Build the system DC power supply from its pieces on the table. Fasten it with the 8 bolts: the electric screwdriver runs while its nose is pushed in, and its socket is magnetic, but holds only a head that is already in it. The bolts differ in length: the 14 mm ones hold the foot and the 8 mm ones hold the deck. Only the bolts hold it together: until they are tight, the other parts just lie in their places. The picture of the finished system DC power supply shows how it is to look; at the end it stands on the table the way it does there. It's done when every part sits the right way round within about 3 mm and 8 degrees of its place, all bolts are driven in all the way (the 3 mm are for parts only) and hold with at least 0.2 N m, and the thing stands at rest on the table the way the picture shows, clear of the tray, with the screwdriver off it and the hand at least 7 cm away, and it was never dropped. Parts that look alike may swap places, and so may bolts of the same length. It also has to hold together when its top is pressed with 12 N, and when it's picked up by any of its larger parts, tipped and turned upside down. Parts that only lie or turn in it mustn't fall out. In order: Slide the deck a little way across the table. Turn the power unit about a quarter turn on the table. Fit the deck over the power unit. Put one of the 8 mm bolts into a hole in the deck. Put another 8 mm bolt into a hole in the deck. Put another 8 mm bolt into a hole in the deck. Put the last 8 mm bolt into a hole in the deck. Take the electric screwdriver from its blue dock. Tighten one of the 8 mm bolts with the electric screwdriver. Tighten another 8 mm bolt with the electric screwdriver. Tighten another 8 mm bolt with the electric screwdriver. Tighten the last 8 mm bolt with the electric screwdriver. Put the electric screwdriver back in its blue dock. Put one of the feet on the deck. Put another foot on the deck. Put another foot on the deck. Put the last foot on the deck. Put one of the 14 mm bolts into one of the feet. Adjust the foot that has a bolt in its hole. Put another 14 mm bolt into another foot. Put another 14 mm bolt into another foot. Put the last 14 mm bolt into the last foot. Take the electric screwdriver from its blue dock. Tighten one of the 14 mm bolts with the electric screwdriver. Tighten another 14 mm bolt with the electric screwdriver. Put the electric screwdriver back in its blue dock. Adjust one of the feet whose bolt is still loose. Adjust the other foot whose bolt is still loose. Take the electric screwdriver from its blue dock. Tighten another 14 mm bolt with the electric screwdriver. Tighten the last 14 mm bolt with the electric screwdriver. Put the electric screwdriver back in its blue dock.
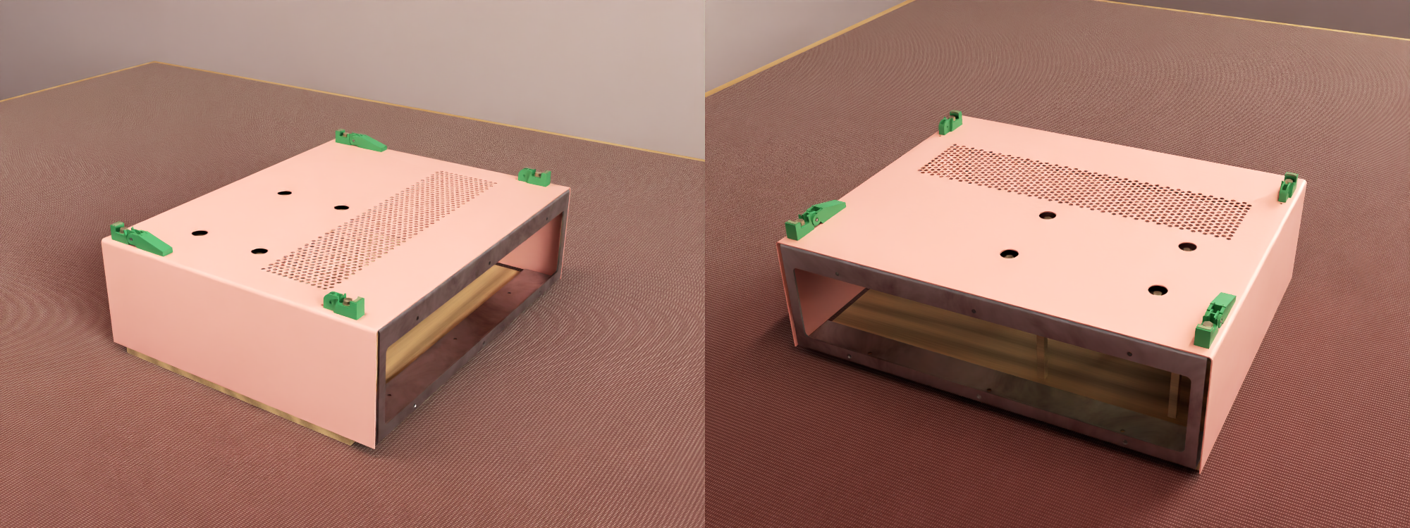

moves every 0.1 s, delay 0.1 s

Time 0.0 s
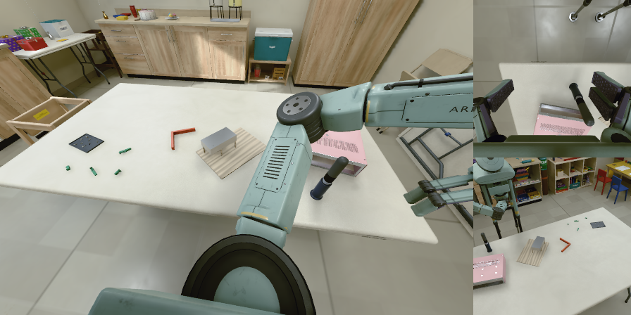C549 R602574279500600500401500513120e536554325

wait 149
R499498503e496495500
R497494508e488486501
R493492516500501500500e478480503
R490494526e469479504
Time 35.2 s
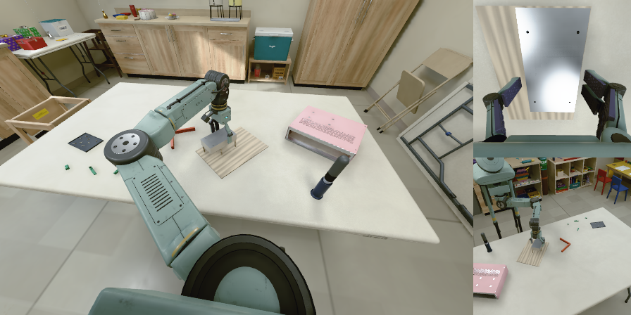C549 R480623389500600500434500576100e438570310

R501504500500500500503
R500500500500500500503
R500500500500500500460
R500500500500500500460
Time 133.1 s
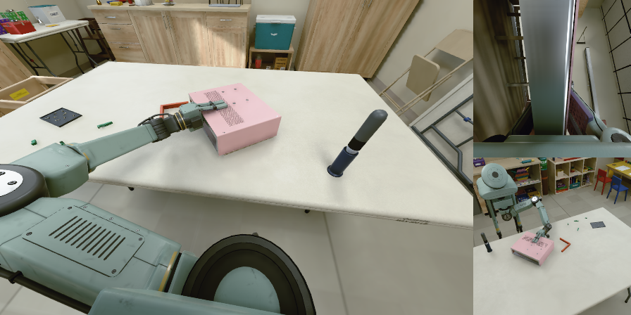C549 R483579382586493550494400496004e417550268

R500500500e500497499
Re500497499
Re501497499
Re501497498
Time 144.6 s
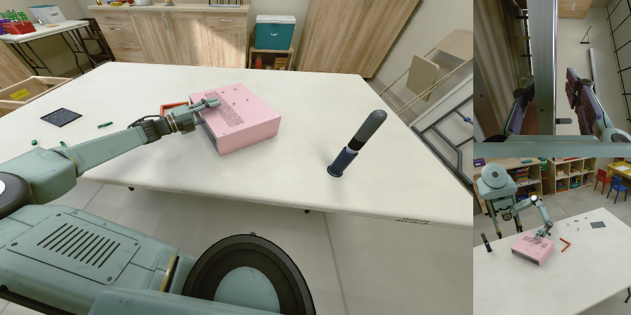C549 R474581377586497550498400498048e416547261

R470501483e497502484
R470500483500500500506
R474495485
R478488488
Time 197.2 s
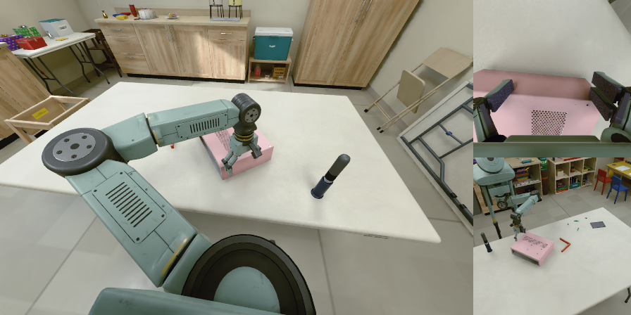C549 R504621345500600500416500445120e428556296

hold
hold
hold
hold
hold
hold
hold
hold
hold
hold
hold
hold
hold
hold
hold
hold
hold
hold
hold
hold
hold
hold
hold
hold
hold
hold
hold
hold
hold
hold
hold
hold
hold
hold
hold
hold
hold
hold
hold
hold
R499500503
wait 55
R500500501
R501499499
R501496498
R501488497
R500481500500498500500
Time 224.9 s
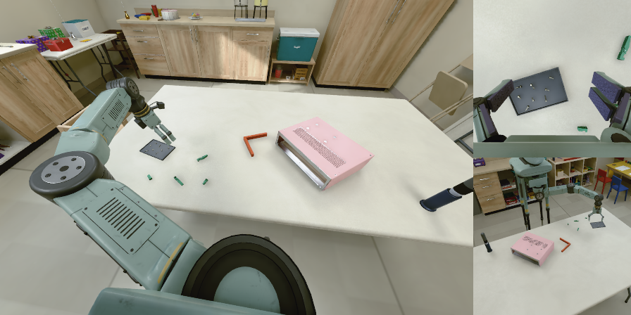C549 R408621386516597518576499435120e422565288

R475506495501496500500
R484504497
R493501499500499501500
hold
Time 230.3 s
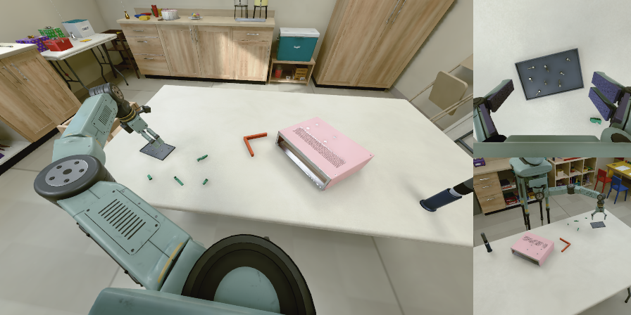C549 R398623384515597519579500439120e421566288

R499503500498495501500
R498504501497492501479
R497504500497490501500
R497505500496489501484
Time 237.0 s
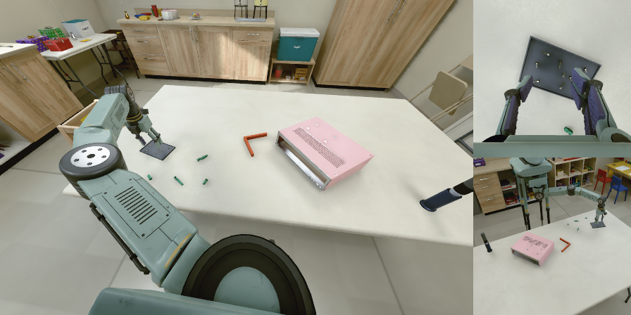C549 R395628384501600509600500493074e425565293

R503495499504502500500
R503495500505502500518
R503495499504501499500
R503495499504501499518
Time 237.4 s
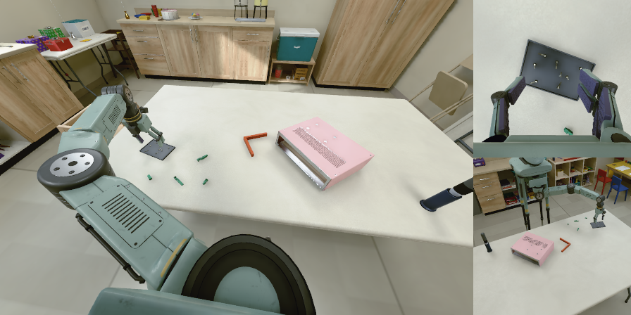C549 R396626384501599516600500490097e422564288

R503495500504502500500
R502495500504502500516
R502496500504502499500
R502497500503501499500
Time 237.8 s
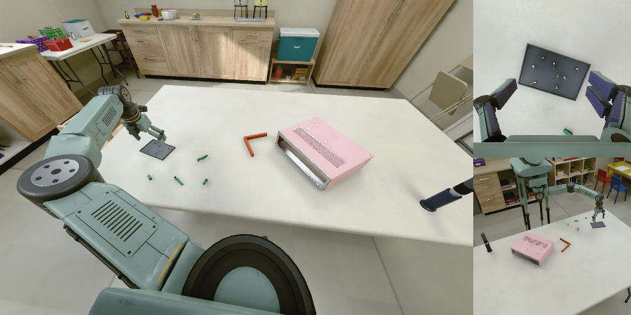C549 R397624384502598521599500488119e420563283

R501498500502501499500
R501499500
R500500500500500500500
hold
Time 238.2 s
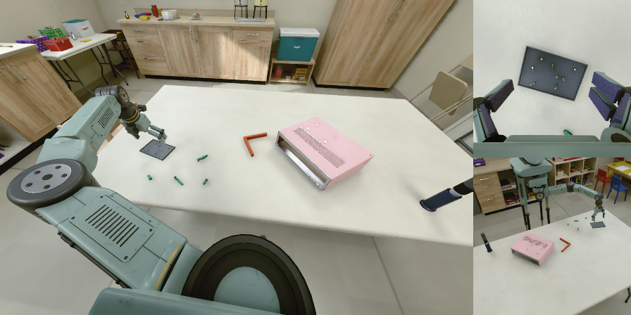C549 R398623384503597524599500487120e419563282

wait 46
R500500500500501500495
R501501500500507500500
R503502500499514501485
R505502500498521501500
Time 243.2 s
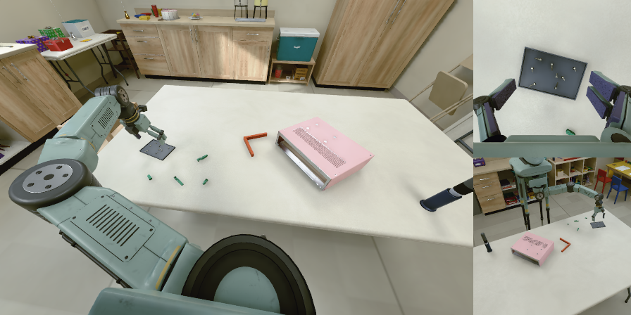C549 R398624384505597523597500476110e419564283

R506503501498526501484
R507504501498529502500
R507504500497530502485
R506503500497530502500
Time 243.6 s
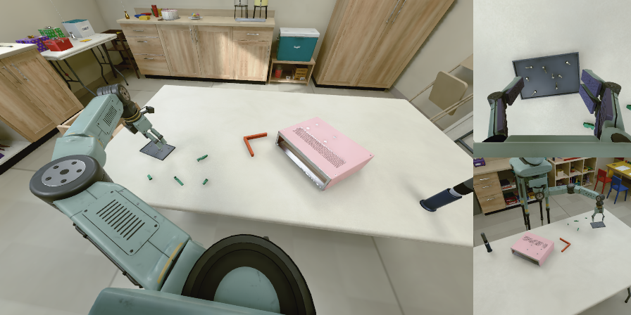C549 R401625384511598515578501437090e422566289

R506504500498530502484
R506504500498531503500
R506504500498530503485
R507504501499529503500
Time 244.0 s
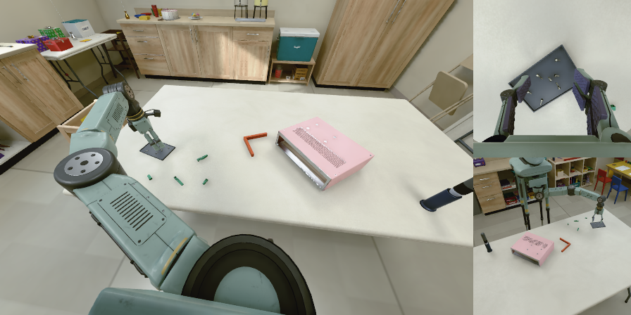C549 R404626384513599507541501409068e426568295

R506504501499530503485
R506504501499530503500
R506504500500530503488
R506503500500530503500
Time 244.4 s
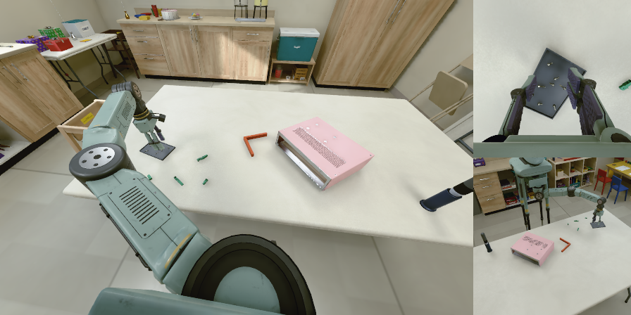C549 R407628385510600500496501400048e428568298

R505503500500529503492
R506503501501530502500
R505504501501530502495
R505503501502530503500
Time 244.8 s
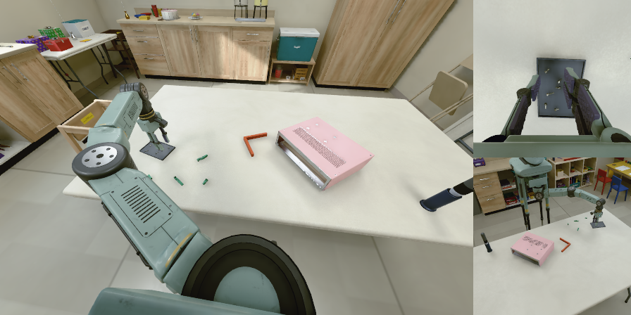C549 R409630385506600498452501412035e428568299

R506503501502530503497
R506503501502530502500
R505503501501528502500
R505503501501522502500
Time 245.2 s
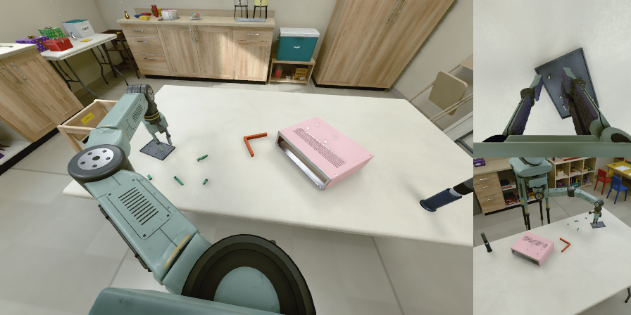C549 R412631385501600499418500442032e427569297

R504502501501515501500
R501501500501508500500
R500500500500502500503
R500500500500500500503
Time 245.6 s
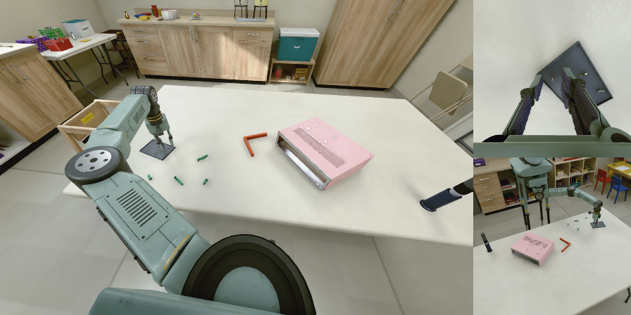C549 R413632385500600500411500455034e426569296

R500500500500500500496
hold
hold
hold
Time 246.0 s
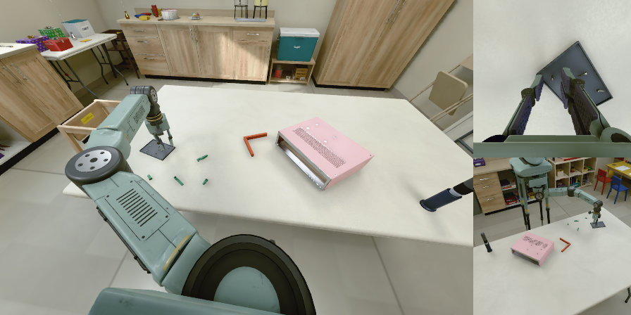C549 R412632385500600500411500455030e426569296

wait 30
R500501500500500500490
R500504500
R500507499500499500483
R500509499
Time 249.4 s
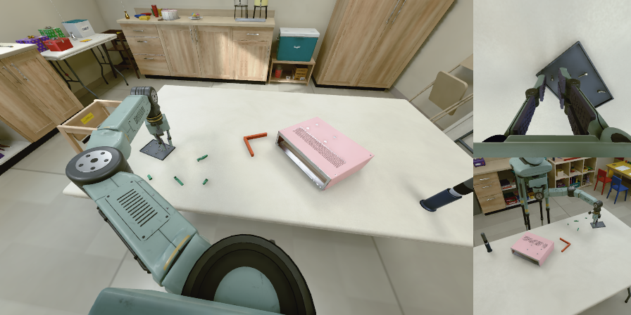C549 R413633385500600500411500454011e426570296

R500510500
R500509501
R501507500
R501504500
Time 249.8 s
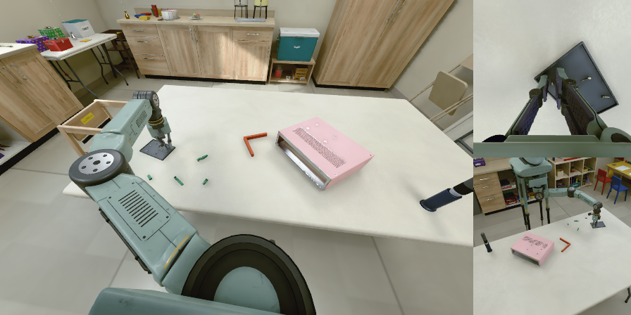C549 R413637385500600500411500454012e426571296

hold
R500502500
R500502500500500500494
hold
hold
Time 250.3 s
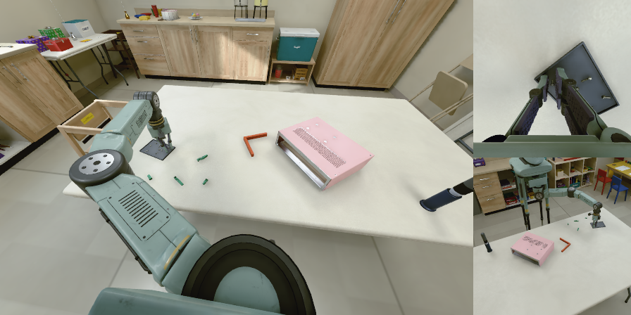C549 R413637386500600500411500454007e426571296

R500499500
hold
hold
R500503500
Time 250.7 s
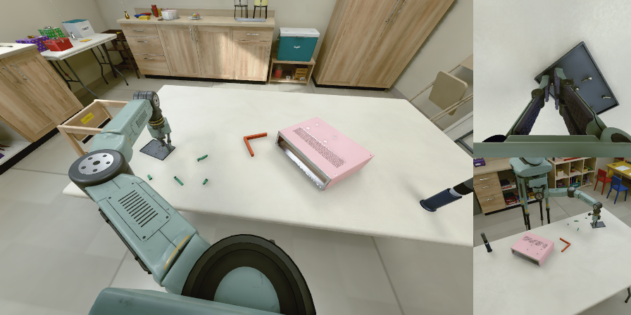C549 R413637385500600500411500454006e426571296

hold
hold
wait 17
R500500500
R501493500
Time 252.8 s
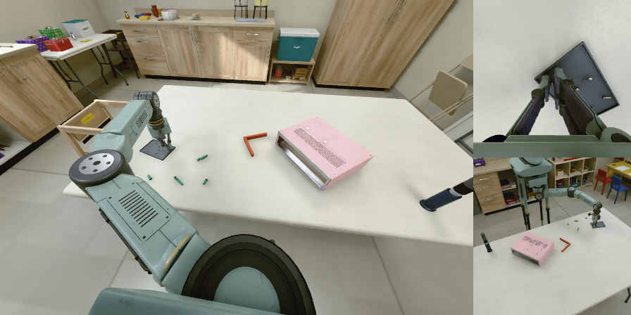C549 R413637386500600500411500454006e426571296

R503483501500498500500
R508472502500493500500
R515466504500489500500
R523465506500487500500
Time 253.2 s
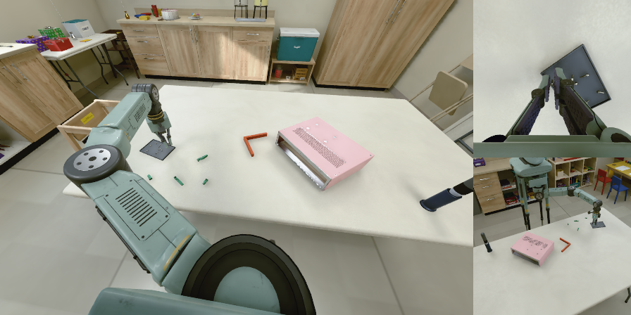C549 R416626386500600500416500446006e427566296

R532468507500485500500
R540478508500484500500
R546488508499484499500
R550495508499485499500
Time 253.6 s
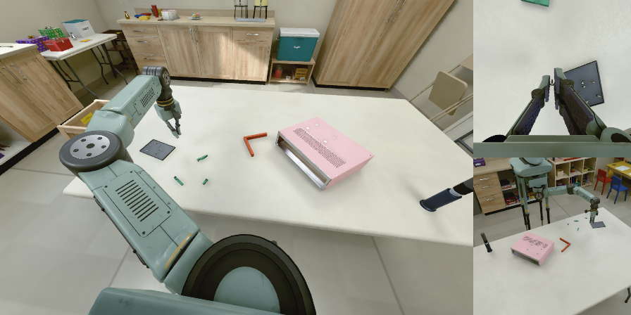C549 R433616390500600500432500427006e430559300

R551498509500486500500
R552499510500485500500
R550499510500485499500
R549500511500486499500
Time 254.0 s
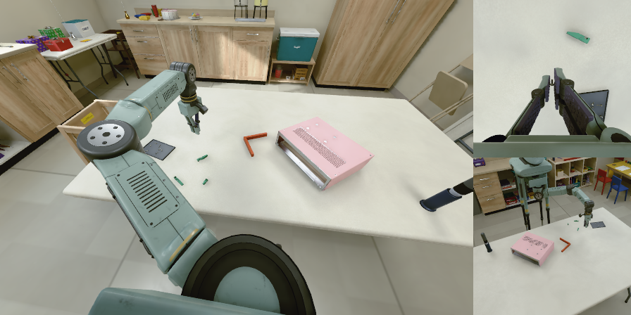C549 R456615394500600500450500414006e436558306

R548500511500486500500e521494518
R550500512500486500500
R548500511500486500500
R548500511500485499500
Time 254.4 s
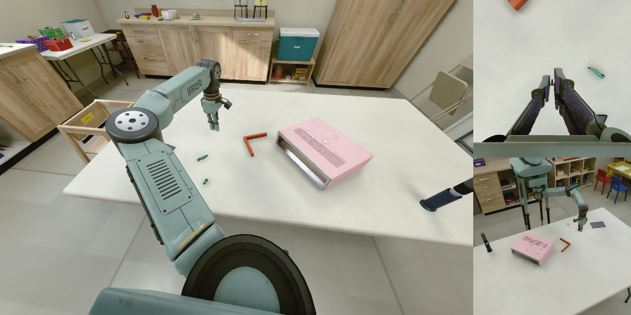C549 R477615399499600499469499405006e447556315

R549499511501485499500
R549499511501486500500
R548499511500486500500
R549500510500485500500
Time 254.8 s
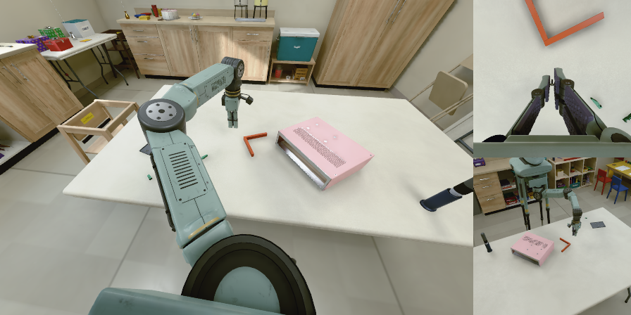C549 R499614404500600499492499400006e460556323

R548502509501485500500
R550506509501485500500
R545511508500486500500
R536520506500487500500
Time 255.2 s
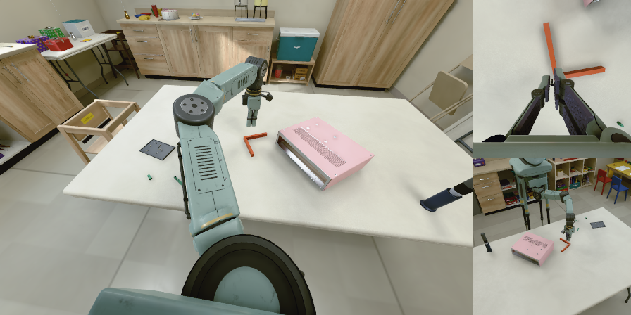C549 R521617408500600499515499401006e476558330

R522525504501489500500
R512520503501492500500
R506514502500495499500
R503506501
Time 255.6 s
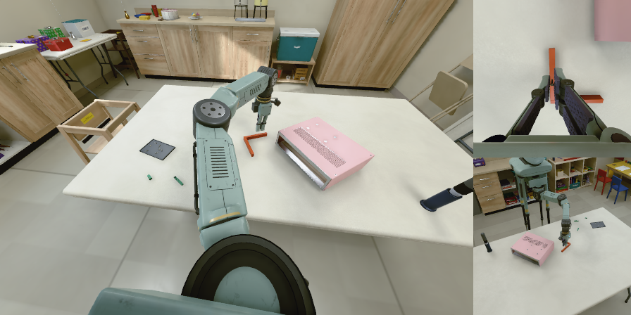C549 R527626409500600499527499404006e481562332

R501501500501500500500
hold
R499500500
hold
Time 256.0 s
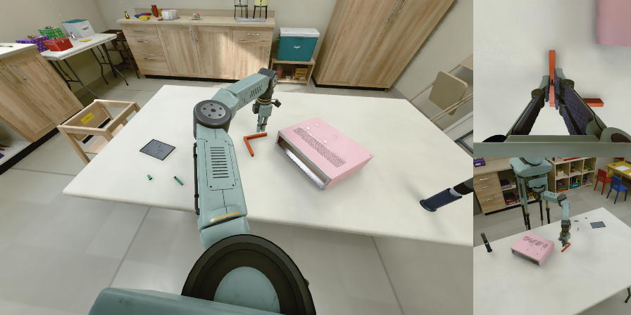C549 R527626409500600500528500404006e481562332

hold
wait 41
R500501500
R501505499
R501510498
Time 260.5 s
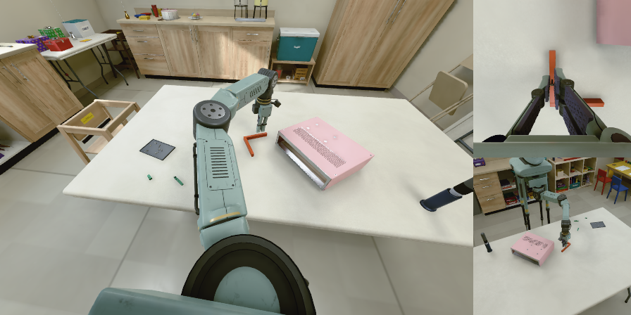C549 R528627409500600500527500404006e481563332

R501513498500499500500
R501514498
R501511499
R501507500
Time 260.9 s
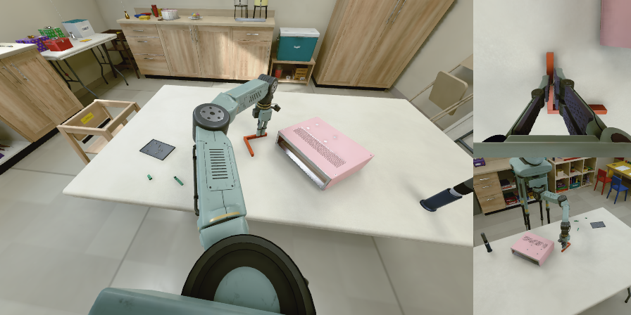C549 R528633409500600500528500404006e480565332

hold
R500503500499500500508
hold
R500503500500500500500
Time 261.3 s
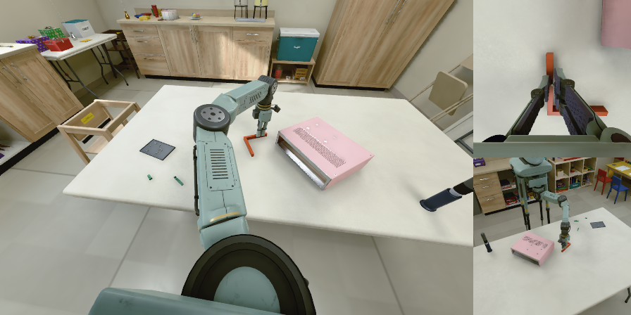C549 R528633409500600499528500404014e481565332

hold
hold
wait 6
R500502500
R500498500500500497500
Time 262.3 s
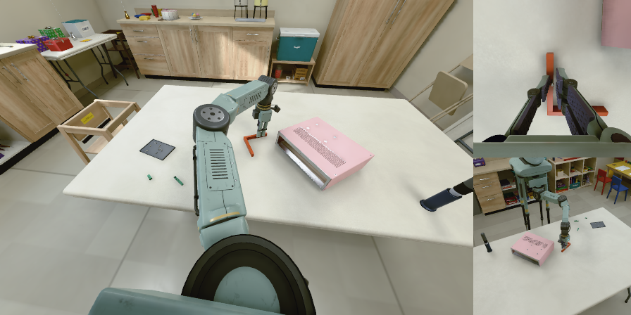C549 R528633409500600500528500404013e480565332

R499493500502500493500
R497493499504500485500
R496495498506501477500
R494498498508501472500
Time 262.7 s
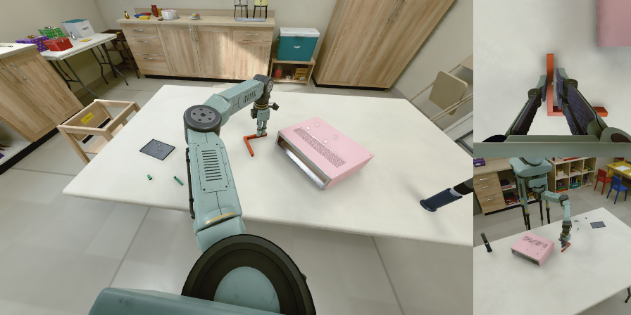C549 R528630408516599505528500404014e466567328

R494499499508500471500
R494500499508500470500
R494501498509500469500
R493503499509500469500
